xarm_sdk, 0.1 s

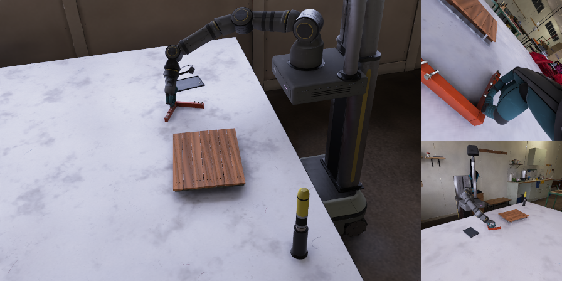R 626 -3 779, 4 10 -99, 40 91 10, 0, tips 15 32 91, 16 43 91, 6 38 53. Base. Camera 687 1652 1802, -10 -80 -59, -98 17 -6
arm.set_servo_cartesian([625.7, -2.8, 778.9, 174.0, 0.0, 156.2])
arm.set_gripper_position(0)
arm.move_thumb(15.4, 32.3, 90.5)
arm.move_index(16.2, 42.7, 91.3)
arm.move_middle(5.7, 38.1, 52.5)
base.move(0.0, 0.0, 0.0)

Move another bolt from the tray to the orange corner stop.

arm.set_servo_cartesian([627.5, -4.1, 777.5, 174.1, -0.1, 156.2])
arm.set_gripper_position(5)
arm.move_thumb(15.6, 37.3, 88.1)
arm.move_index(16.9, 37.8, 88.1)
arm.move_middle(5.7, 38.2, 52.5)
base.move(-0.1, 0.1, 0.0)
